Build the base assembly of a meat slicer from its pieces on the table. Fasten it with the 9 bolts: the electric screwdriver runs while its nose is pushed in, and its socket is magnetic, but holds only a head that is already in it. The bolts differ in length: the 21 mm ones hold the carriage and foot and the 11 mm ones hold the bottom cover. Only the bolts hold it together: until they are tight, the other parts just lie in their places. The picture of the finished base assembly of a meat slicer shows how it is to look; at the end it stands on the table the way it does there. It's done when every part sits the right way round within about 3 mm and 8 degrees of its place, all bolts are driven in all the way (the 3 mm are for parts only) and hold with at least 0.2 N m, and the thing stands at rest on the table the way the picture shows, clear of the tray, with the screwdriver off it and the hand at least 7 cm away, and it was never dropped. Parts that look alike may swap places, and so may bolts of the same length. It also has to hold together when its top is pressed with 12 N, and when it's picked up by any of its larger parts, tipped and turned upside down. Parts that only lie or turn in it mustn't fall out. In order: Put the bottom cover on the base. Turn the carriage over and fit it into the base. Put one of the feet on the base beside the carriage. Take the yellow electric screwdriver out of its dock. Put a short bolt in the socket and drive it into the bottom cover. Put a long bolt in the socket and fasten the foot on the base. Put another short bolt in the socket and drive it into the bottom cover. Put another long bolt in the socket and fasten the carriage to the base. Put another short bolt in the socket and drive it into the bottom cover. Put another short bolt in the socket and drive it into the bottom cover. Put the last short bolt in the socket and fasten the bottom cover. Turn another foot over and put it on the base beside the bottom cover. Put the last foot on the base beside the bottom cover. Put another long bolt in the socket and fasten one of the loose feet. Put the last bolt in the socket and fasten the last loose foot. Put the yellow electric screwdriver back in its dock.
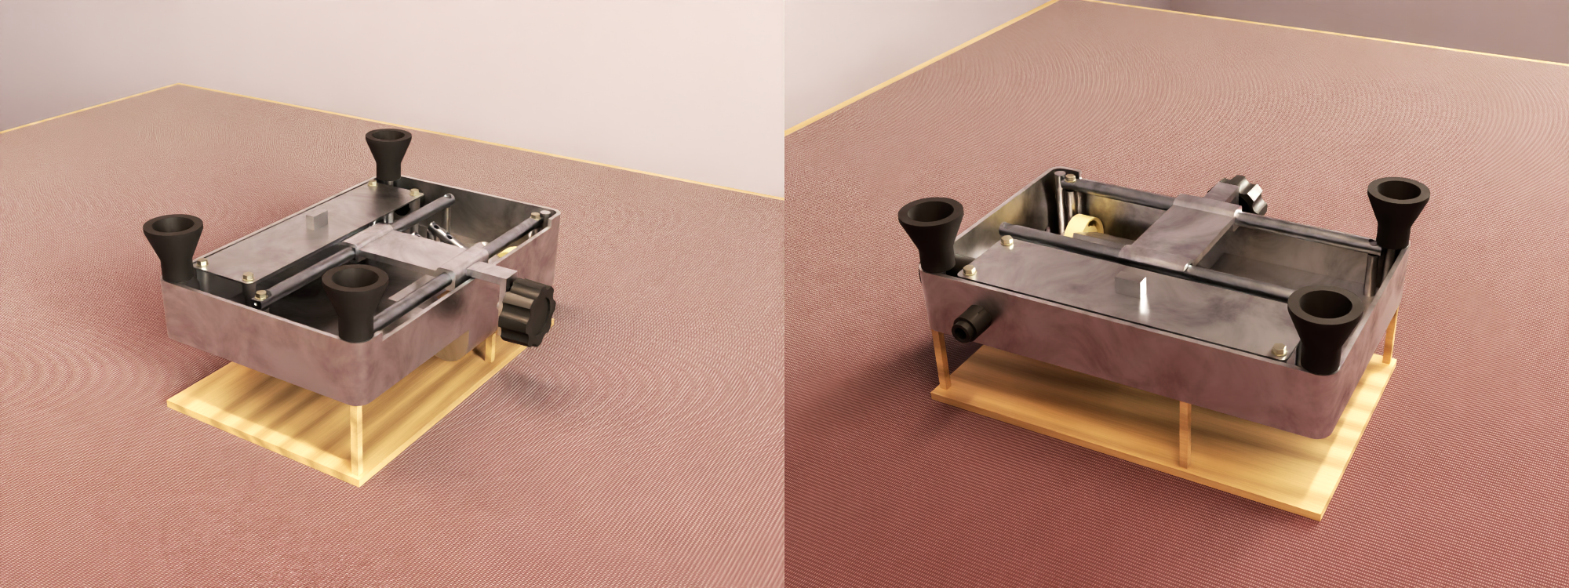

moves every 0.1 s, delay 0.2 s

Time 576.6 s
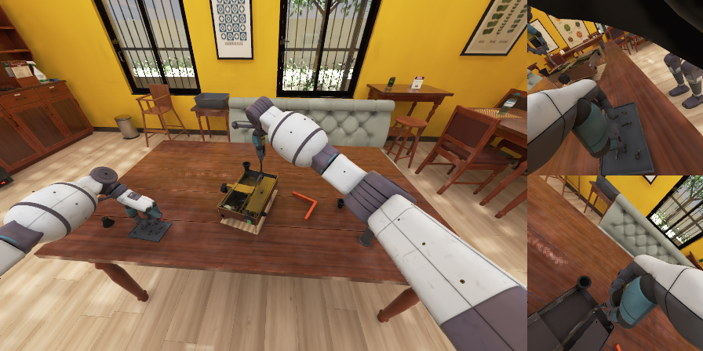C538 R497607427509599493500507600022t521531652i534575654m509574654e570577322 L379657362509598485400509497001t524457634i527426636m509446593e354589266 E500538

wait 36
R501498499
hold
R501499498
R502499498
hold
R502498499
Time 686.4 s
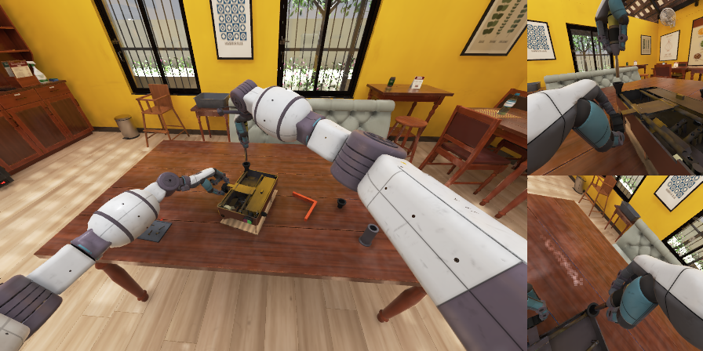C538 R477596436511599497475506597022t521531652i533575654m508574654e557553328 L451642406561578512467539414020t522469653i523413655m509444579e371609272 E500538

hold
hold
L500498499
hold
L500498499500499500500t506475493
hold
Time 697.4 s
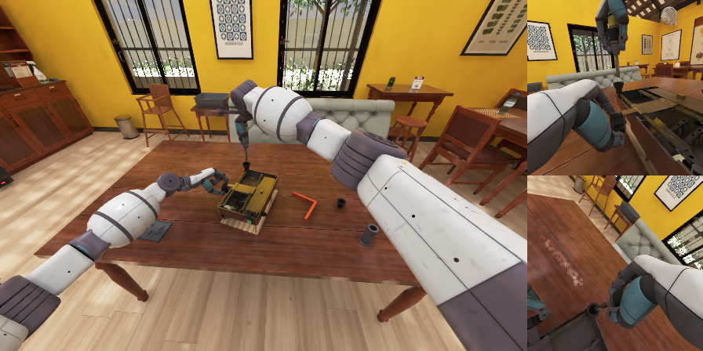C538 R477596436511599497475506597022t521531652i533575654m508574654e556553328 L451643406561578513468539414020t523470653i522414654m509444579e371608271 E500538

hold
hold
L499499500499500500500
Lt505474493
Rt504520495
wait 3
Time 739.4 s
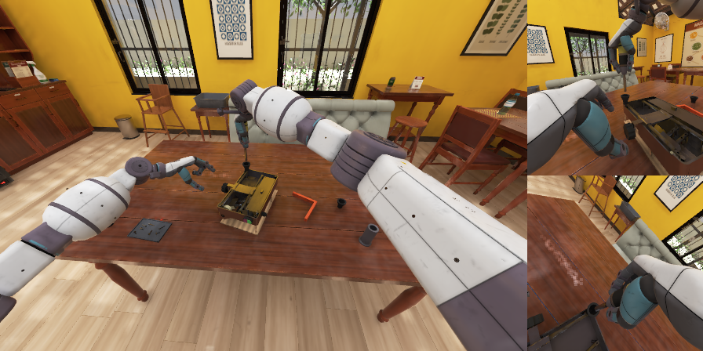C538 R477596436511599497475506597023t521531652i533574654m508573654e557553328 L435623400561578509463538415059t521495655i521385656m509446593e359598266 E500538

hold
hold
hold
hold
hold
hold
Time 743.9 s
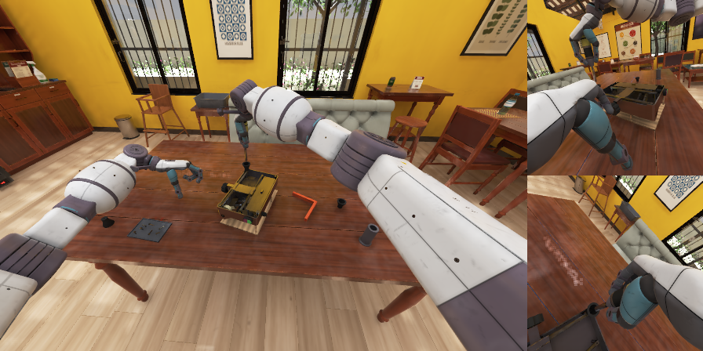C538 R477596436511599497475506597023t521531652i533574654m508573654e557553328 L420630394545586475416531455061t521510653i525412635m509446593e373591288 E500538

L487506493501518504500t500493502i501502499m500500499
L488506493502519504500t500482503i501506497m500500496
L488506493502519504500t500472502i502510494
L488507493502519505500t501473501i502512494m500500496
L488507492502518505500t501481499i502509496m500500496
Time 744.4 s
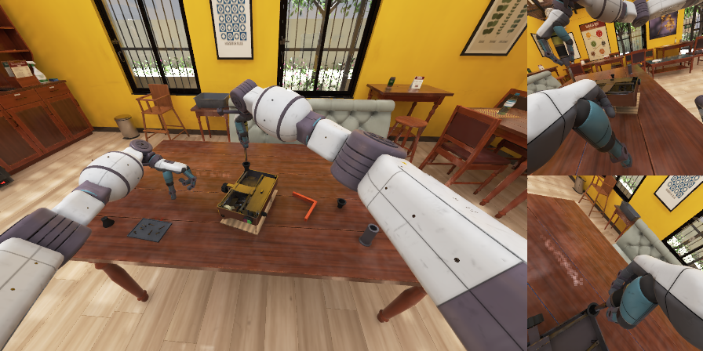C538 R477596436511599497475506597023t521531652i533574654m508573654e557553328 L413634390530589466405527485049t521503655i527422634m509446591e382585300 E500538

L488506492503518504500t501489498i501506499m500500496
L488506492503518504500t500493498i500504500m500500496
L489506492503519503500t500495498i500504500m500500496e511484512
L489506492503519503500t500496498m500500496e506480510
L487505491503518503500t500496498i500502500m500500496e501479508
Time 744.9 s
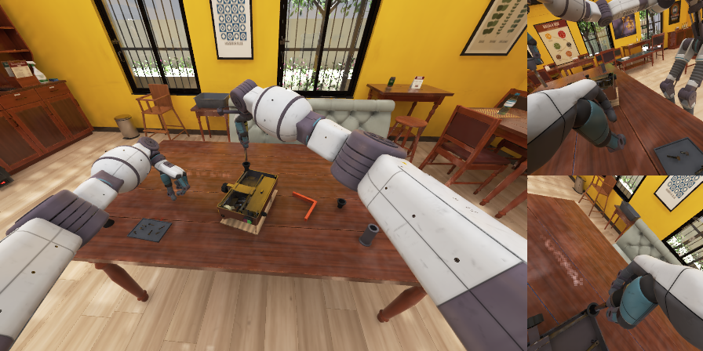C538 R477596436511599497475506597023t521531652i533574654m508573654e557553328 L406638385512593465404520521011t522472654i529437629m509446584e391578308 E500538

L487506490503518503500t500493498m500499497e498484504
L487506490503518502500m500499498e495488501
L488507490503518501500
L488507490503518501500e491494497
L488506491504518501500
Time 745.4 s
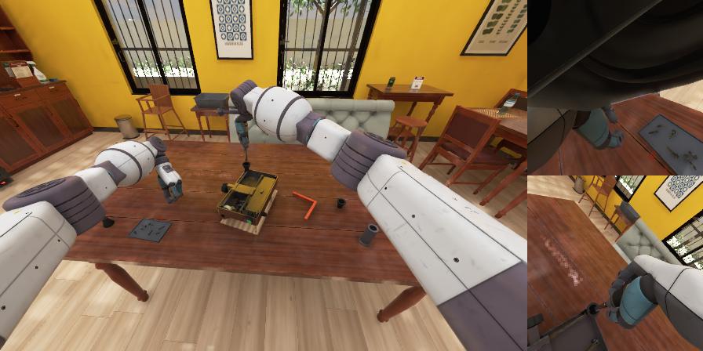C538 R477596436511599497475506597023t521531652i533574654m508573654e556553328 L399641381498595468414515549002t522465651i529439629m509445579e390571310 E500538

L488506490504518501500
L489507489504518500500
L488506489504517500500
L488506490504517500500
L488506490503518500500e485491492
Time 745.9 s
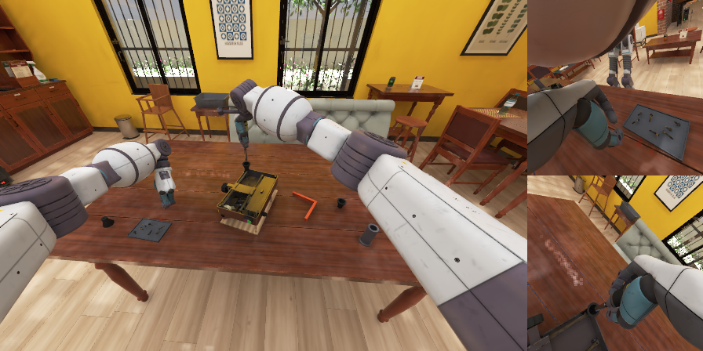C538 R477596436511599497475506597023t521531652i533574654m508573654e557553328 L392645376488597477435510575001t522463651i529439629m509444579e384569307 E500538

Re501497500 L489506489503518499500e485486493
L488505489503518499500
L488506489504517499500
L488508489503517499500
L489509490503515498500e486495489
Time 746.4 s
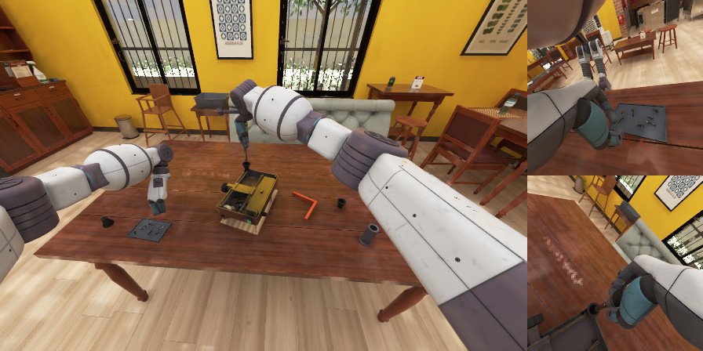C538 R477596436511599497475506597023t521531652i533574654m508573654e557552328 L385649371483598490465504594001t522463651i529439629m509444579e373564300 E500538

L491511492502513498500
L493511494502510499500
L496512496501507500500
L498509498
L499507499500501500500
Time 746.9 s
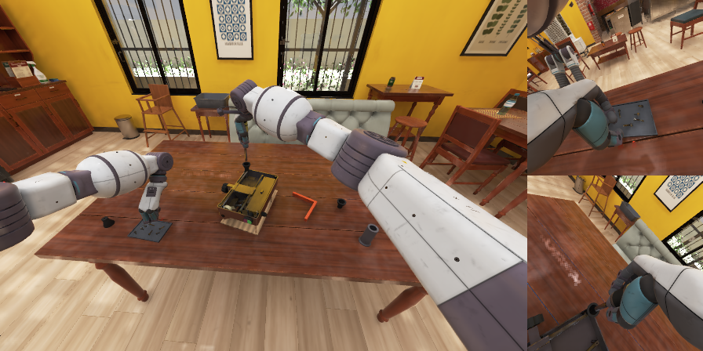C538 R477596436511599497475506597023t521531652i533574654m508573654e557553329 L381654368484599497487501599001t522463651i529439629m509444579e368564296 E500538

hold
L500501500
hold
hold
hold
hold
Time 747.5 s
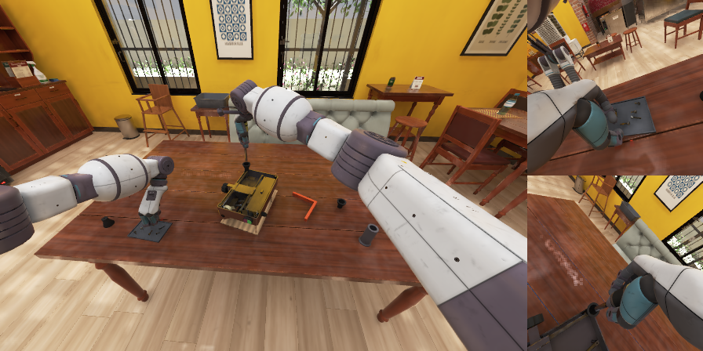C538 R477596436511599497475506597023t521531652i533574654m508573654e557553328 L380657367484599498490500599001t522463651i529439629m509444579e368565296 E500538

L500499500
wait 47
L500499500
L500495500
L500491500t502501500i500499501
L500487500t500506500i498491508m500501503
L500487499t499515497i495477513m500500507
L500491499t496519496i493464516m500503510
L500495499t496516497i494471511m500501510
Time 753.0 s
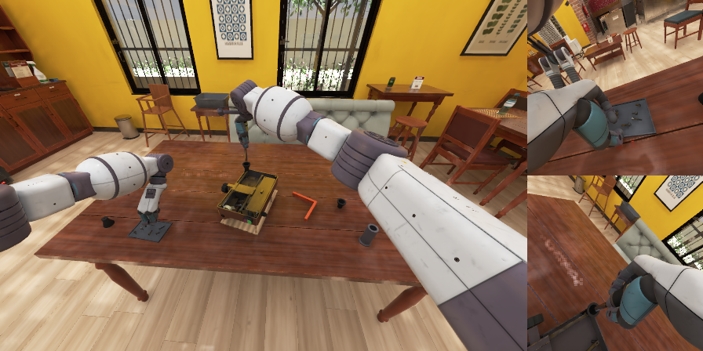C538 R477596436511599497475506597023t521531652i533574654m508573654e557553328 L380654367484599498490500599003t523464651i529437631m509445580e368564296 E500538

Lt497509498i497483505m499500507
L500497500t499503499
L500497500
L500497500
L500498499
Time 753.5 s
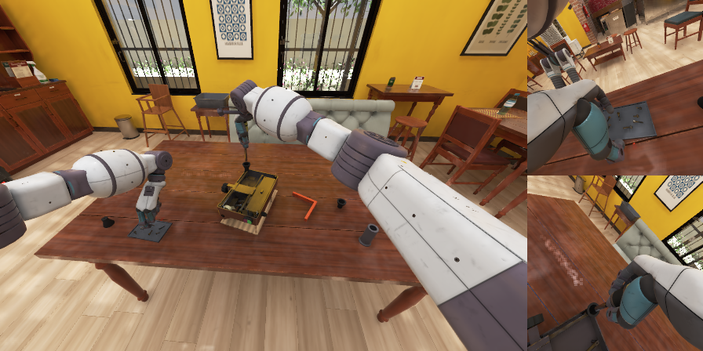C538 R477596436511599497475506597023t521531652i533574654m508573654e557553328 L380651367484599498490500599040t519484647i522401648m508446592e367563295 E500538

Lt502500500
L499499500
hold
hold
hold
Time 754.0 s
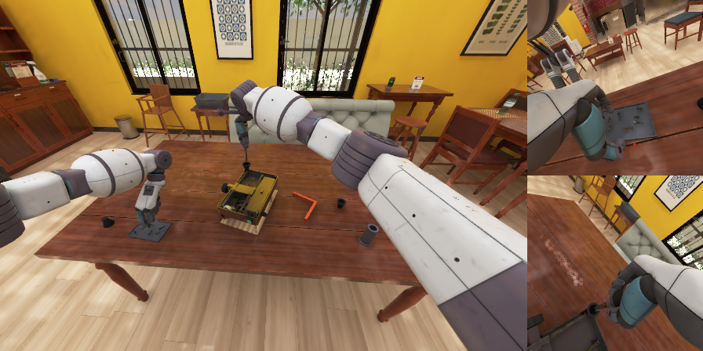C538 R477596436511599497475506597023t521531652i533574654m508573654e557553328 L380650367484599498490500599040t521484647i522400648m508446593e366562295 E500538

hold
Lt501499498i500501498
Lt502496492i502504492
Lt503493487i503507488
Lt502491489i502509490
Lt501490494i502509495
Lt500490498i501510499
Li501510500
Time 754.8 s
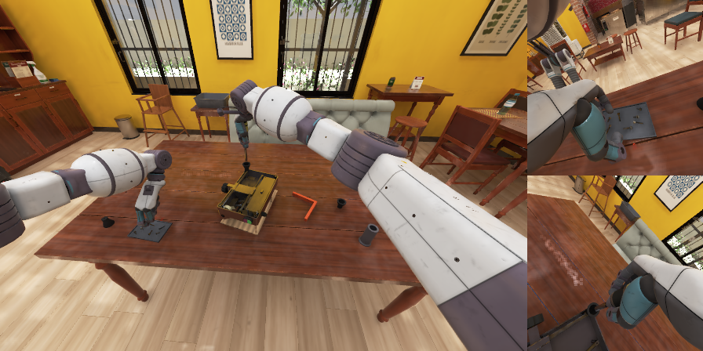C538 R477596436511599497475506597023t521531652i533574654m508573654e557553328 L380650367484599498490500599025t524473634i525411635m508446593e367562295 E500538

Li501511500
Lt501496500i501505500
Lt501494500i501505500
Lt500492500
Lt500502499i500503499m500500499
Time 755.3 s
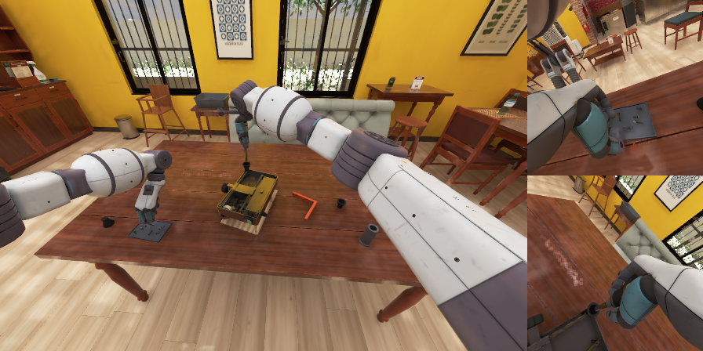C538 R477596436511599497475506597023t521531652i533574654m508573654e557553328 L380650367484599498490500599010t524465633i526423635m508446593e367562295 E500538

Lt500501498i501505498m501500496
Lt500500498i500505498
Lm500500496
Lt500498500m500500496
Lt500498500i500501500m500500496
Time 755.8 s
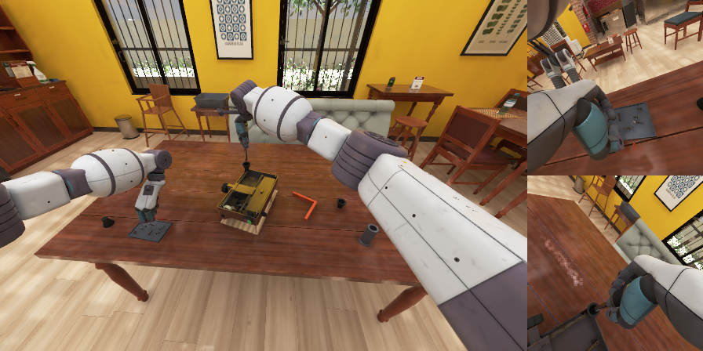C538 R477596436511599497475506597023t521531652i533574654m508573654e557553328 L380650367484599498490500599004t524461632i527429634m509446589e367562295 E500538

Lt500498500m500500496
Lt499498502i499496502m500500503
Lt500498502
hold
Lm500500503
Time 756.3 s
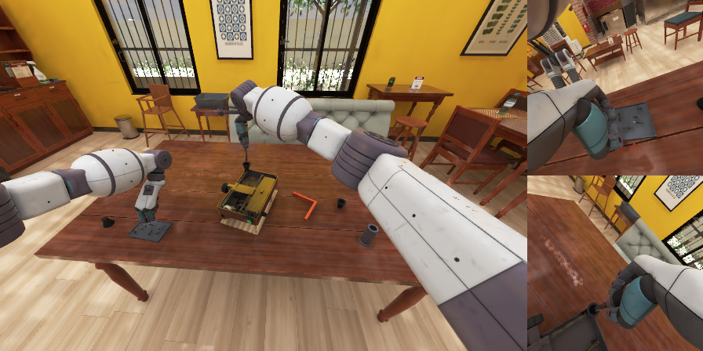C538 R477596436511599497475506597023t521531652i533574654m508573654e557553328 L380650367484599498490500599001t524459633i527428635m509446586e367562295 E500538

Lm500500503
hold
Lm500500503
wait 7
Ri498486495
hold
hold
hold
hold
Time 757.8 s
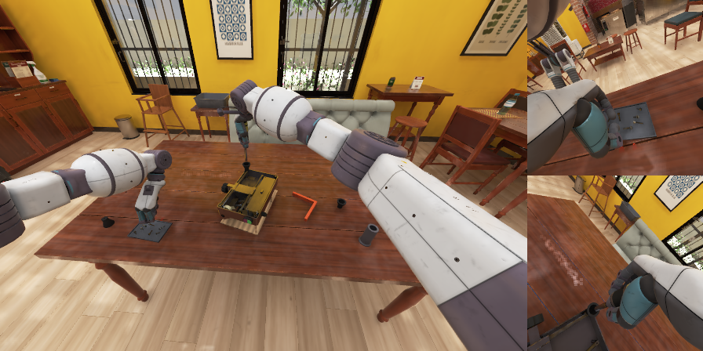C538 R477596436511599497475506597022t521531652i533574654m508573654e557553328 L380650367484599498490500599001t524458634i527426635m509446593e367562295 E500538

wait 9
L501503500
L501506500501500500500
Rm501495498 L500509500
L500510499
L500512499
L500511499e502502502
L500508500
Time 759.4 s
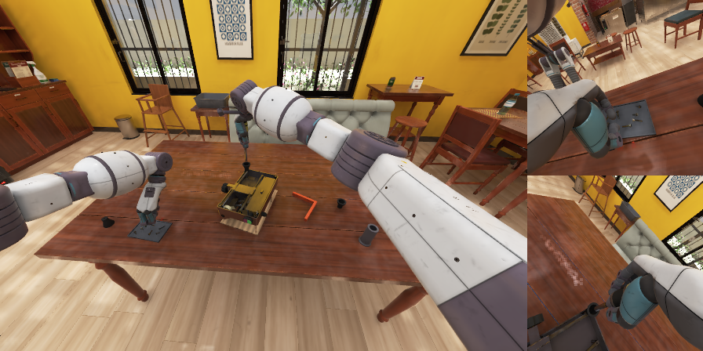C538 R477596436511599497475506597023t521531652i533574654m509573654e557553328 L380654367484599499490499599001t524458634i527426635m509446593e367564295 E500538

L501504500
hold
hold
hold
hold
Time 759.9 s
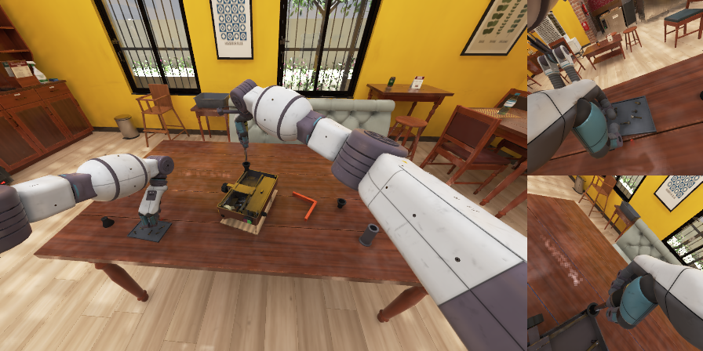C538 R477596436511599497475506597023t521531652i533574654m509573654e557552328 L380657367484599499490499599001t524458634i527426635m509446593e368565296 E500538

hold
hold
hold
hold
hold
hold
hold
Rm499494497
hold
hold
hold
Rt503521495
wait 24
L498501499
L496503499
L493507499500501499500
L490510499
L490511499
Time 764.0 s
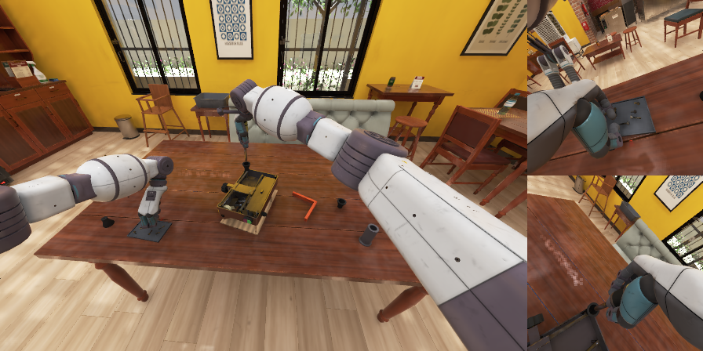C538 R477596436511599497475506597022t521531652i533574654m509573654e557552328 L380658367484599499490499599001t524458634i527426635m509446593e368565295 E500538

Rt504521494 L493510499
L496508499
L499507499
L500504500
L500503500
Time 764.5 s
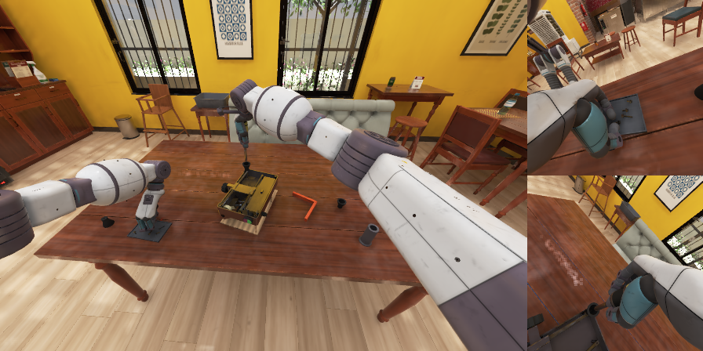C538 R477596436511599497475506597022t521531652i533574654m509573654e557552328 L376663366485599499491500600001t524458634i527426635m509446593e368567295 E500538

Lt499501500
hold
hold
Lt499502501
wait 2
Lt499502502
Li500501500
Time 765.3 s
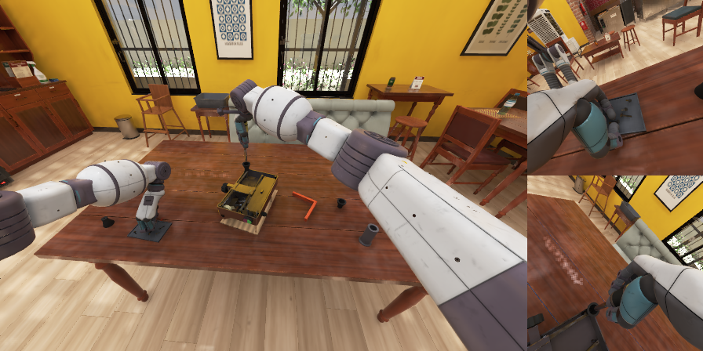C538 R477596436511599497475506597022t521531652i533574654m509573654e557553329 L375664367485599500491499600001t524457632i527426635m509446593e368568295 E500538

Lt500497501i501504500
Lt500496501i501505500
Li501505500
Lt499497501i500505500
Lt499497501i500504500
Lt499497500
Lt500501500
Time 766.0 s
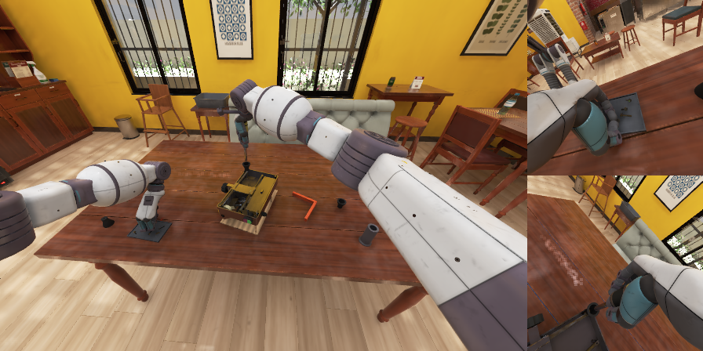C538 R477596436511599497475506597022t521531652i533574654m509573654e557553329 L375664367485599500491499600000t525452633i528433636m509446593e368568295 E500538

Lt500499498i500503498m500500499
Li501503498m500500496
Lt500497499
Rm500495498 Lm500500496
Li500503498m500500496
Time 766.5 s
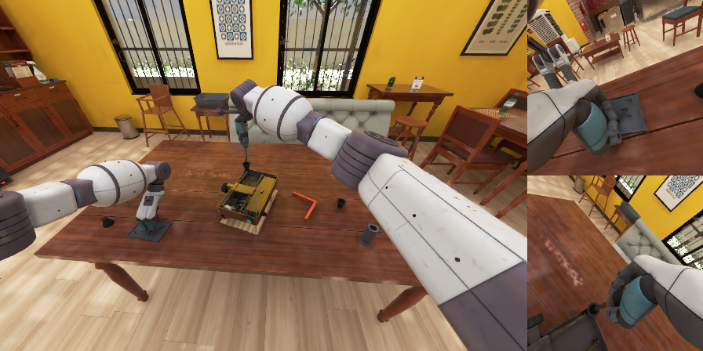C538 R477596436511599497475506597022t521531652i533574654m509573654e557552329 L375664367485599499491499600000t524452632i528434635m509446590e368568295 E500538

Li500503499m500500496
Lm500500496
hold
Rt503521495
hold
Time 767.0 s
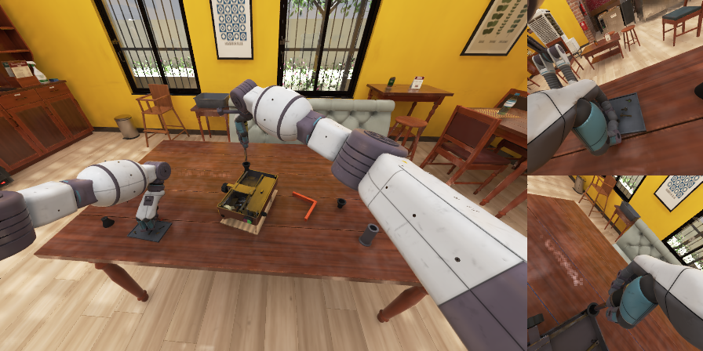C538 R477596436511599497475506597022t522531652i533574654m509573654e557552329 L375664367485599499491499600000t524451633i528434635m509446584e368568295 E500538

hold
Rt503521494 L501498500t501498499
L501495500
L500492500t501497499m500499499
L500491499i501503498m500499498
L500493499t501496498i501504498m500499497
hold
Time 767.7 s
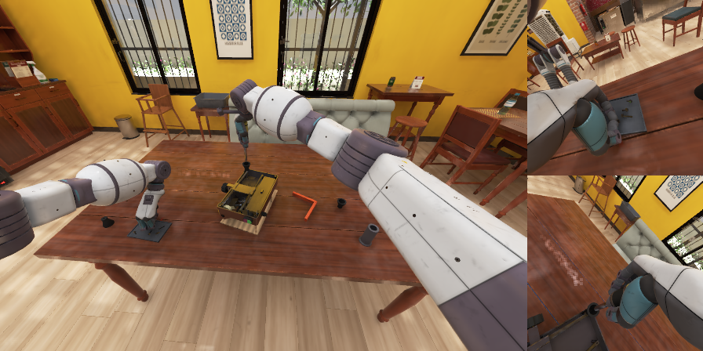C538 R477596436511599497475506597022t521531652i533574654m509573654e557552328 L376662367485599499491499600000t524452633i528434635m509446584e368567295 E500538

Lm500500498
Lm500500498
hold
hold
hold
